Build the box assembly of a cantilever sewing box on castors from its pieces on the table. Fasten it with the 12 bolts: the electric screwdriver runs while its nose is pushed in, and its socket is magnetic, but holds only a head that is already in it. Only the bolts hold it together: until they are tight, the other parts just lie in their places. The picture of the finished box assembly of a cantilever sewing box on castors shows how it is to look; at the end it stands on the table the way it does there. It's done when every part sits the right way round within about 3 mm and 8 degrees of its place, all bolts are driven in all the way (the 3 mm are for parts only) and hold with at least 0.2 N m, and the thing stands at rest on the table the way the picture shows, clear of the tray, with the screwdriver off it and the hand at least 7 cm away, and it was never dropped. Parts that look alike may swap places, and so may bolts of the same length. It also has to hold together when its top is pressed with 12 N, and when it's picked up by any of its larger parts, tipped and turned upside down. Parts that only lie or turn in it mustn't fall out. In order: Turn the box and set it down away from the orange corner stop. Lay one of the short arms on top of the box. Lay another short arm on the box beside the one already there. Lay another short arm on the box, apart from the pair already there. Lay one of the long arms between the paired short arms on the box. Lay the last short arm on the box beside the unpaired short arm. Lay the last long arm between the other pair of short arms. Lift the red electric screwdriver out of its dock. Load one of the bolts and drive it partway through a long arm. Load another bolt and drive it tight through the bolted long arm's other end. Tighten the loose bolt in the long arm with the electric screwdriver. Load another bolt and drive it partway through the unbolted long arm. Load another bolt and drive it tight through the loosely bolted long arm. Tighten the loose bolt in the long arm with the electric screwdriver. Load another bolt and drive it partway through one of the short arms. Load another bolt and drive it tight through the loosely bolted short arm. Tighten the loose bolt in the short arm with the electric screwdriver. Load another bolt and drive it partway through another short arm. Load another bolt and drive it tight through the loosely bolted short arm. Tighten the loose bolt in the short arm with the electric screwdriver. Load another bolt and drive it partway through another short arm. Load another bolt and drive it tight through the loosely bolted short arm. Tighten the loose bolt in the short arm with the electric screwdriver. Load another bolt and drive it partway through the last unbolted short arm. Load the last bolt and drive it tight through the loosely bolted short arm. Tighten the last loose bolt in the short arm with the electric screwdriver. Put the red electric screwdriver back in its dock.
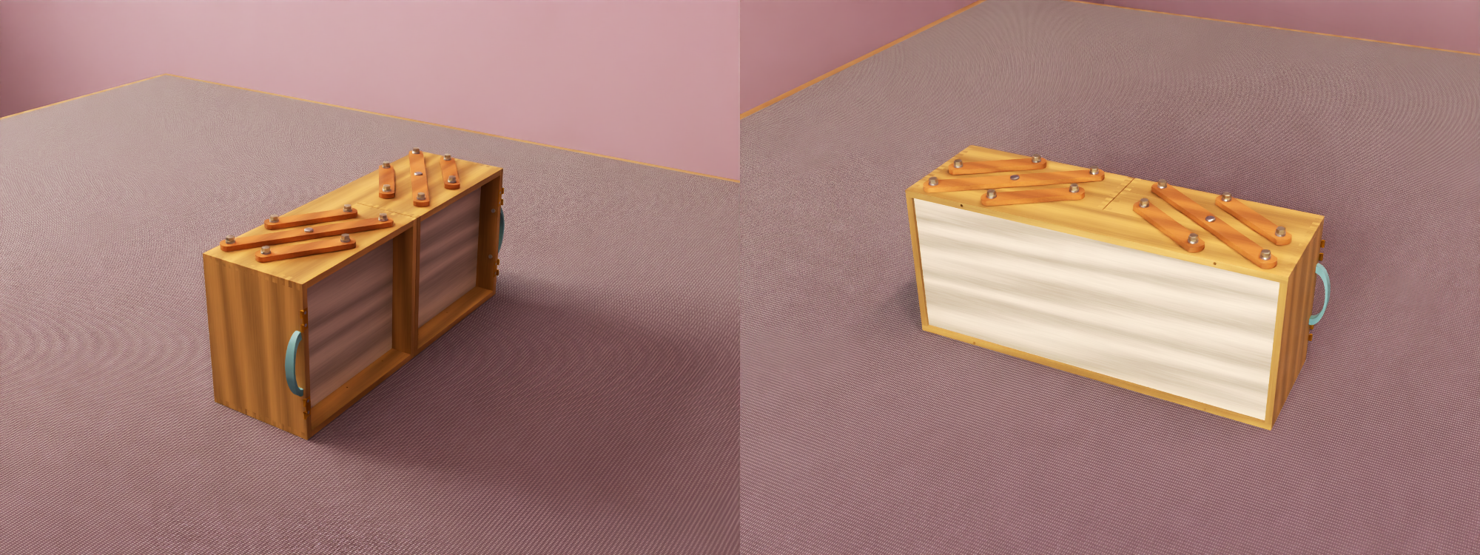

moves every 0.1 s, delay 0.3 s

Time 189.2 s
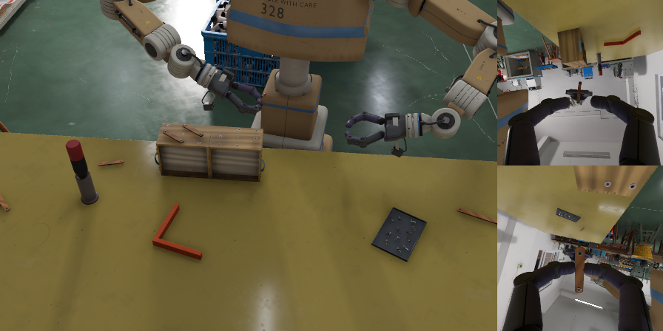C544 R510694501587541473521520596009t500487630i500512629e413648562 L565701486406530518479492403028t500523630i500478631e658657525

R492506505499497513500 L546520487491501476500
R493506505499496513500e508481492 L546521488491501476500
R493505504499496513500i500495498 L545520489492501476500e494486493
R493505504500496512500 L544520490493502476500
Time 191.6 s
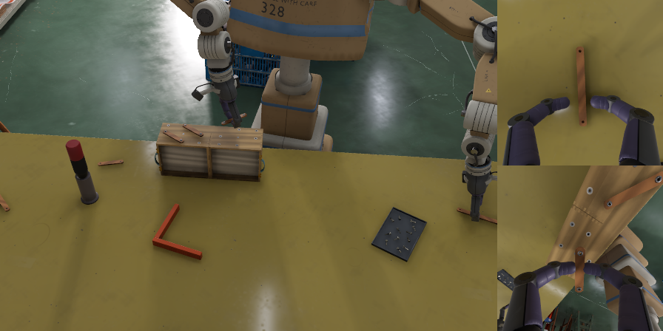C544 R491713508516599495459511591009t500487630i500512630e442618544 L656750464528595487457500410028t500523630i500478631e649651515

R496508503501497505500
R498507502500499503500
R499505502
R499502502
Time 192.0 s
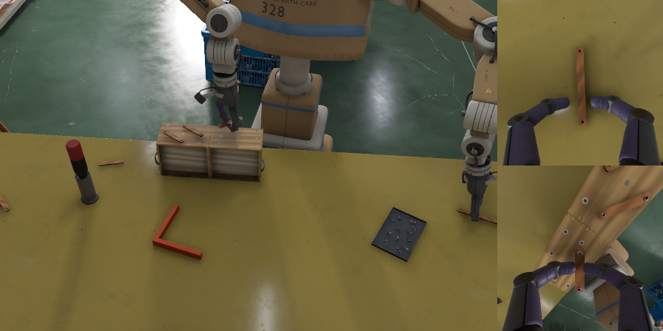C544 R488716509503600499452502587009t500486630i500511630e450618542 L656750464528595487457500410028t500523630i500478631e649651515

hold
hold
hold
hold
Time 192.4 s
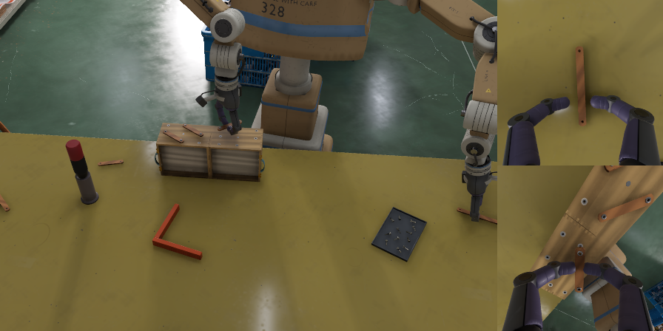C544 R487719510500600500451500587009t500486630i500511630e452619541 L656750464528595487457500410028t500523630i500478631e649651515

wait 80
R500501501
R500502501
R499503501
R499504501
R499506501
R499506501
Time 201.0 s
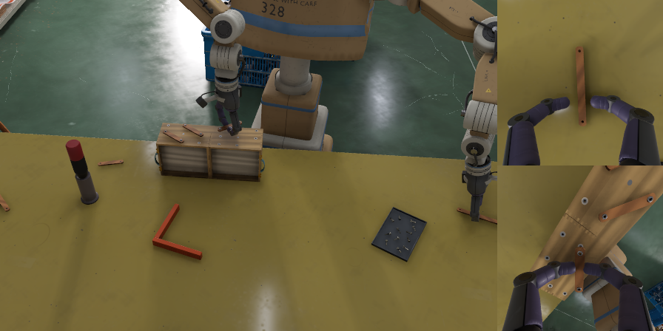C544 R487720509500600500451501587009t500486630i500511630e452620540 L656750464528595487457500410028t500523630i500478631e649651515

R500505502
R500504502
hold
R499500501
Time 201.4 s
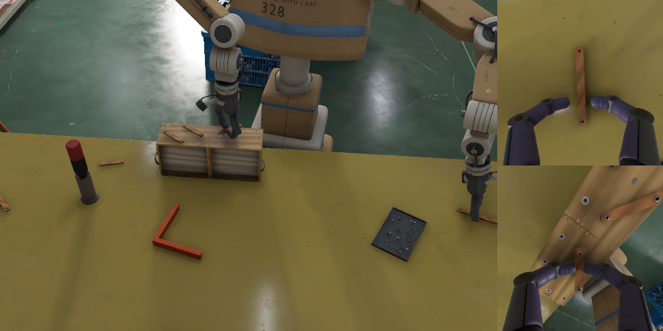C544 R487722509500600500451500587009t500486630i500511630e452622540 L656750464528595487457500410028t500523630i500478631e649651515

hold
Rt500502499i500497498
Rt500501500i500499500
Rt500499500i500501500
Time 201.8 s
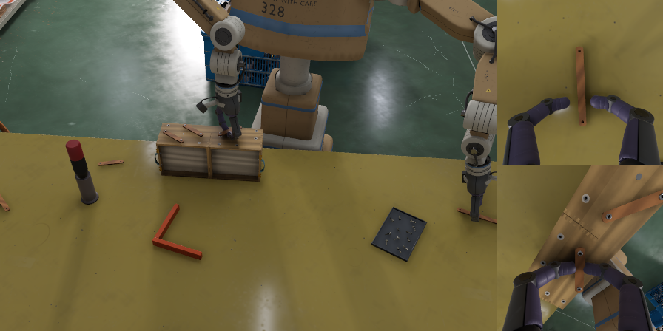C544 R487724509500600500451501587009t500487629i500511630e452623539 L656750464528595487457500410028t500523630i500478631e649651515

Rt500498500i500502500
Rt500499500i500500499
Rt500498500i500501500
R499498502t500497500i500502500
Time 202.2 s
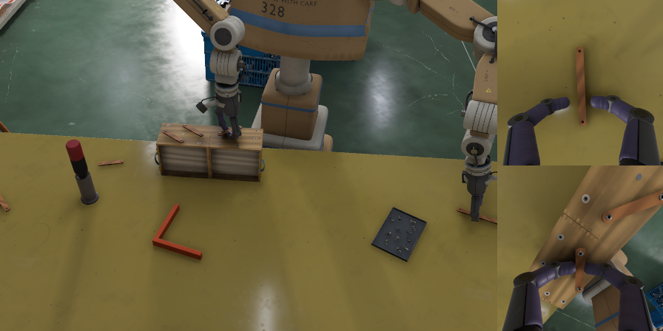C544 R487724509500600499451501587010t500487629i500513630e452623539 L656750464528595487457500410028t500523630i500478631e649651515

R499495502t500496500
R500493501i500503500
R500492501i500503500
R499491502t500499501
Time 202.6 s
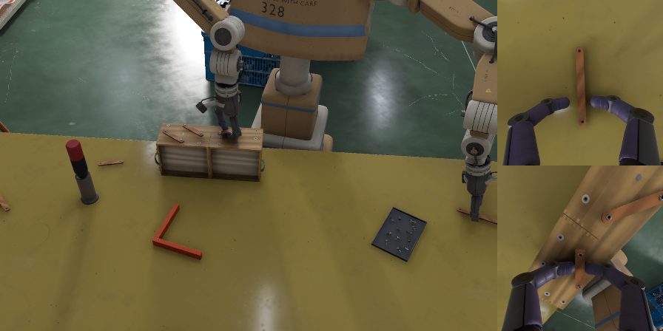C544 R487724509500600499451501587013t500484629i500514630e452622540 L656750464528595487457500410028t500523630i500478631e649651515

R499492502i500502501
hold
R499497501
hold
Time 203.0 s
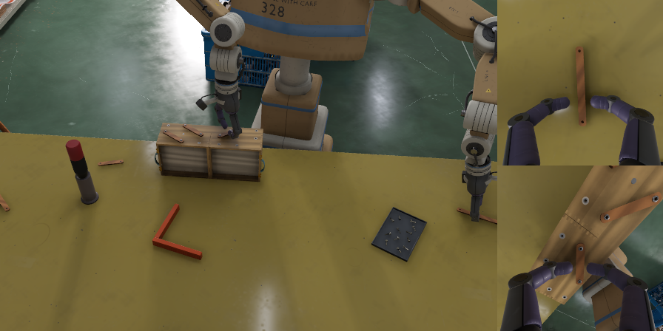C544 R487721509500600499451501587019t500481629i500517630e452621540 L656750464528595487457500410028t500523630i500478631e649651515

hold
hold
hold
hold
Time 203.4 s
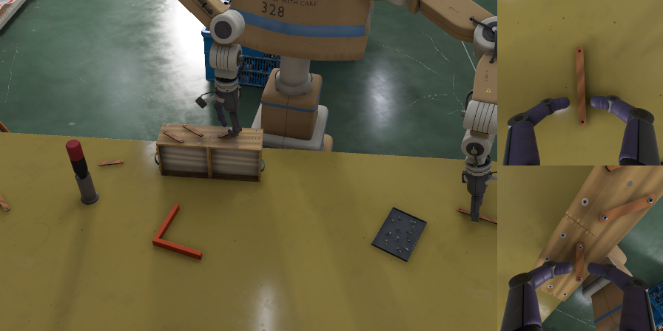C544 R487720509500600499451501587021t500481630i500518631e452620540 L656750464528595487457500410028t500523630i500478631e649651515

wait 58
L500499501
L500500500t500498500i500502500
L501503500t500497499i500504498
L502505500t500496498i500507497
L502505501t500495498i500508497
L501505501t500496498
L500505501t500496499i500505498
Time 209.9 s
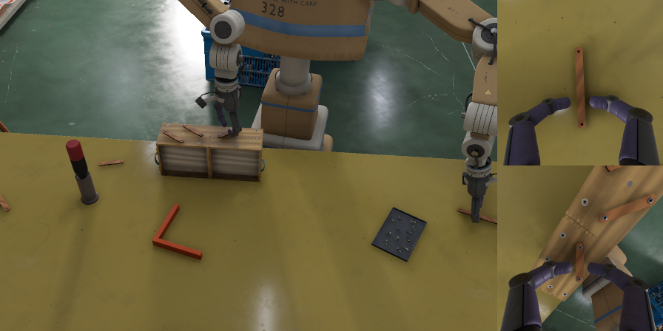C544 R487720509500600499451501587021t500481630i500518631e452620540 L657751463528595487457500410024t500521630i500480630e648651515

L500505501t500502502i500496503
L500502501
L499500501i500494503
Lt500503502
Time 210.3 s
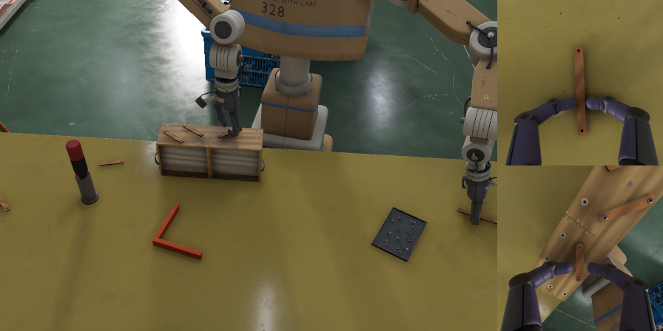C544 R487720509500600499451501587021t500481630i500518631e452620540 L657754463528595487457500410012t500516628i500487627e647653515

Lt500504502i500495502
hold
Li500495503
Lt500504503i500495503
Lt500504503i500495503
Li500494503
Lt500504503
Lt500502502i500498502
L499500501t500498500i500503500
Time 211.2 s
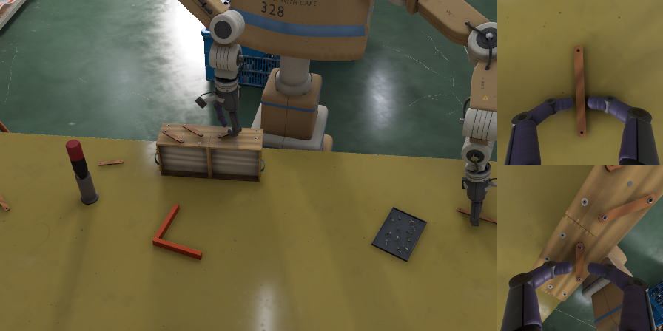C544 R487720509500600499451501587021t500481630i500518631e452620540 L657754463528595487457500410020t500519629i500482630e646654514

L499499501t500496499i500506498
Lt500495498i500508497
hold
Lt500497499i500505498
Lt500498500i500503500
Lt500499501i500500501
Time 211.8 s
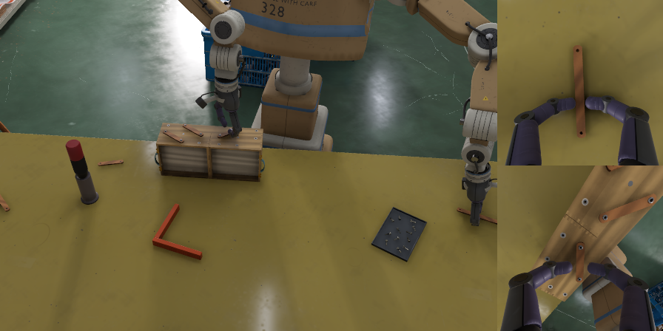C544 R487720509500600500451500587021t500481630i500518631e452620540 L657755463528595487457500410011t500515628i500487628e646654514

Lt500498501i500501501
L500499502i500502500
Lt500497500
Li500503500
hold
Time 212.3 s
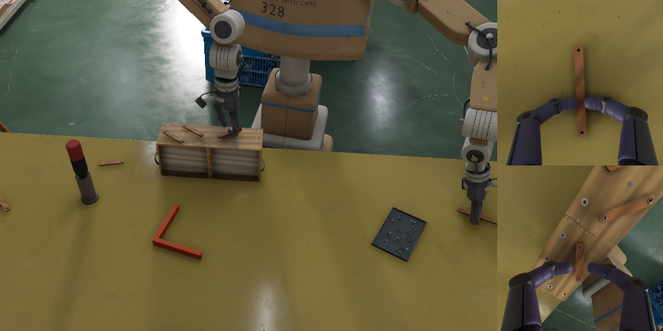C544 R487720509500600499451501587021t500481630i500518631e452620540 L657755463528595487457500410008t500513629i500489628e646654514

L500499502
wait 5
Le499510502
hold
hold
Li500503499
hold
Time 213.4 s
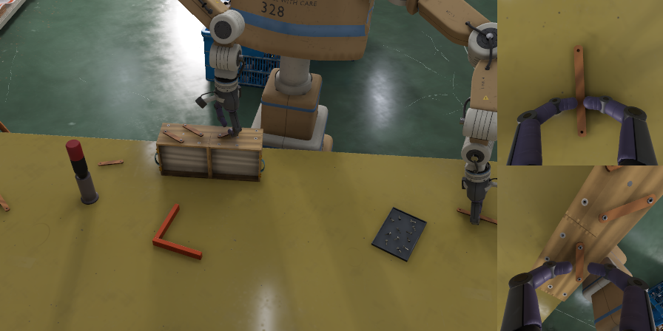C544 R487720509500600500451501587021t500481630i500518631e452620540 L657754463528595487457500410007t500513629i500489629e647655515

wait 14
R500499501500501499500 L500499502
R500498501500501498500 L500497503
R500496501499502496500i500501500 L499493503
R501493501498503494500 L498488503t500497499i500504499
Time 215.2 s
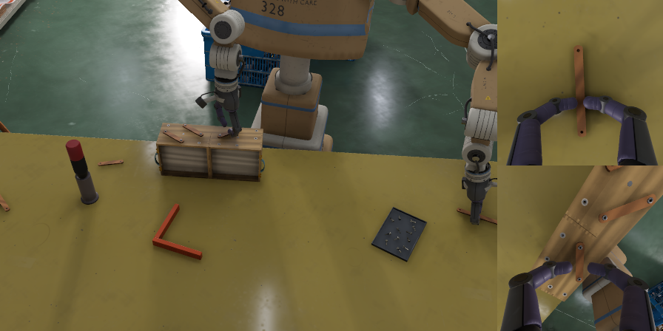C544 R487720509500600499451501587021t500481630i500518631e452620540 L657754463528595487457500410007t500513629i500489629e647656515

R501491501498504491500t500499500i500502500 L494484503500499501500i500505498
R501490501498505489500 L489481504501499503500t500496498i500506497
R500490500498506488500t500498500 L482480506502499506500t500495497i500507496
R501490499498506489500t500499500 L475481508502499508500i500508496
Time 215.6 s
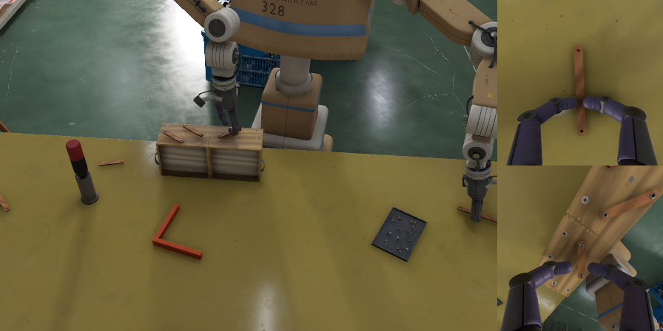C544 R488718509507600498454505589022t500481630i500519631e448620541 L657752463528595487457500410007t500512629i500489630e648654516

R502489499498506488500t500499500i500501500 L469481509502499510500
R503489500498505488500 L467482510503499511500
R503490500499505488500t500499500i500502500 L466482510504499511500
R502491500499505488500i500501500 L465481511504499511500
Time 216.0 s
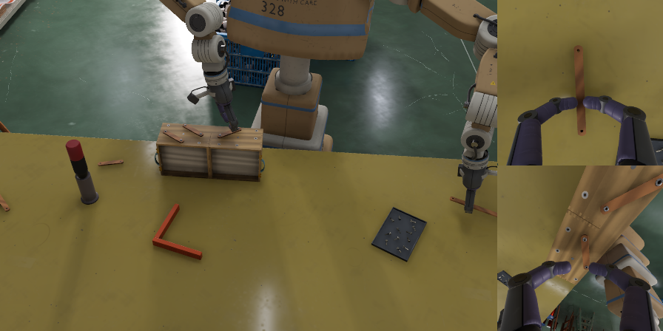C544 R489714508523597494463514592024t500479630i500520631e438620545 L648744465519598489458498409007t500512630i500489630e651651517

R502491500499505488500t500498500i500501500 L465480512503499511500
R502491500499505488500i500501500 L465480512503499511500
R502491501499505487500 L466481511504499511500e498492497
R502490500500505487500i500501500e484511512 L465481510504499511500
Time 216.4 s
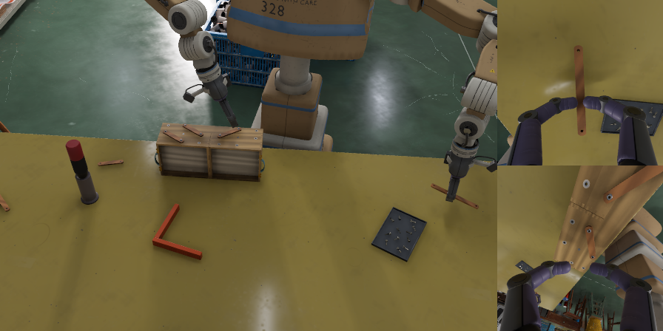C544 R491710507538592490473521594027t500478630i500521631e429623550 L633737469504600493460495408007t500512630i500489630e652648518

R502490500500505487500 L465481511504499512500
R502489499500505488500 L465481511504499512500
R502491500500504488500 L466483513504499511500
R502490500500504487500 L466482511504499511500
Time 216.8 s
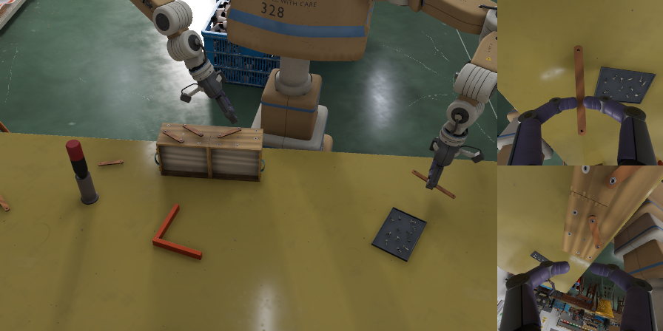C544 R492706507553584487484525596029t500477630i500522631e421628555 L619730473489599497462493408006t500512630i500489630e653645518

R502491500500504487500 L466482510504499511500
R502491500501504487500 L465481510504499511500
R502490500501504488500 L466481510504499511500
R502490500501504488500 L467481511504499512500
